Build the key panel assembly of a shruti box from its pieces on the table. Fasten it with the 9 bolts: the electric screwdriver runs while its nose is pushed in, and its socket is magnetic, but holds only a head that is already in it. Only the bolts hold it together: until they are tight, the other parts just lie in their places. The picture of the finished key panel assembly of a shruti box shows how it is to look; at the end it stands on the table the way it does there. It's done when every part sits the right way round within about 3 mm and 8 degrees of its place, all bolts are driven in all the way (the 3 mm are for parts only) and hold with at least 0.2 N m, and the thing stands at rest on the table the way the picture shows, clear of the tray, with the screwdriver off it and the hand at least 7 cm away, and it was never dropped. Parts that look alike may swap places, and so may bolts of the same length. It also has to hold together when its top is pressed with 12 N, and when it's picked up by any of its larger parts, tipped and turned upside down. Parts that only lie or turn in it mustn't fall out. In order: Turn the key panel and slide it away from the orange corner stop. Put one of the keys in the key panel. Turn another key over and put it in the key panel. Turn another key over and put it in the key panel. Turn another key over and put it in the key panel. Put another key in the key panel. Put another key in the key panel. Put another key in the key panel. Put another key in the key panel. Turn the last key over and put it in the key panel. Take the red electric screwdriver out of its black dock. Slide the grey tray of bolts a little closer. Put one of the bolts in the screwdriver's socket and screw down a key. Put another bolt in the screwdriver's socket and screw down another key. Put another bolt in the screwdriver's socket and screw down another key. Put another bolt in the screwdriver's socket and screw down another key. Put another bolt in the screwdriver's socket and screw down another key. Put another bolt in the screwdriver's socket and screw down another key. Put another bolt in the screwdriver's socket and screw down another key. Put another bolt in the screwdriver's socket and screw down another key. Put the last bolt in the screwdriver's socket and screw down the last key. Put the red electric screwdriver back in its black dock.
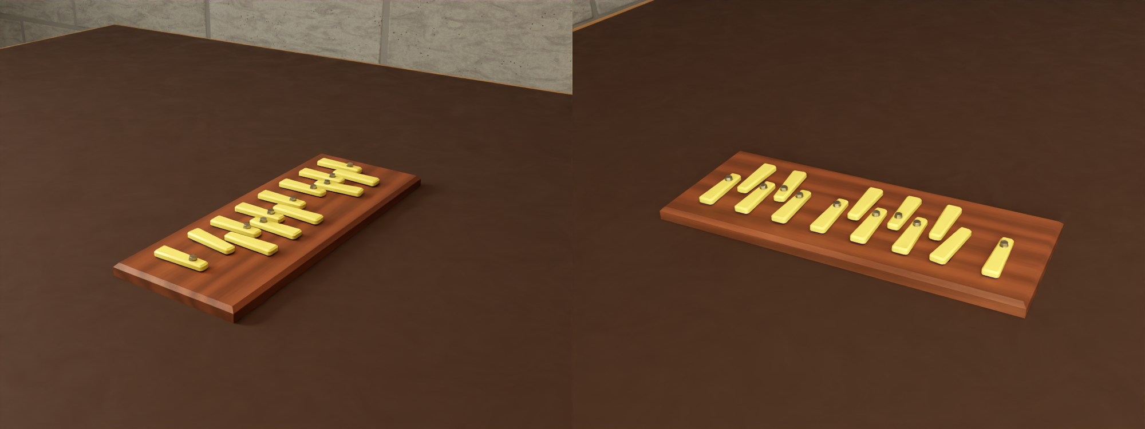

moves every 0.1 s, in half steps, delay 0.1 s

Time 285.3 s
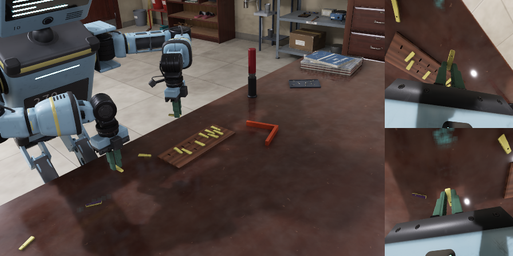C528 R426663494500600500570500571012e354603468 L474658570500600500528500596012e479601646

B500537500
B500538500
B500538500
B500537500
B500536500
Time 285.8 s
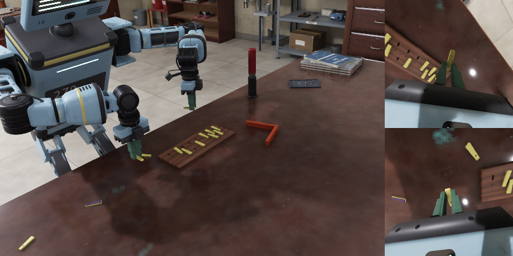C528 R441663508500600500570500571012e368603482 L489658584500600500528500596012e494601660

B500535500
B500533501
B500531501
B500529500
B500526500
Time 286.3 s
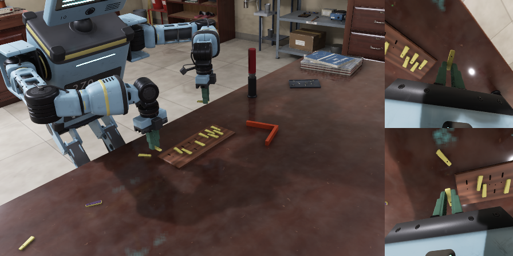C528 R453663520500600500570500572012e382603495 L501658596500600500528500596012e508601674

B500522500
B500518500
B500514500
B500510500
B500506500
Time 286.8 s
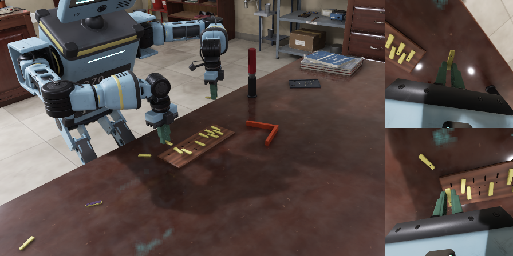C528 R463663529500600500570500572012e390603503 L511658605500600500528500596012e516601682

hold
hold
hold
hold
R501500502
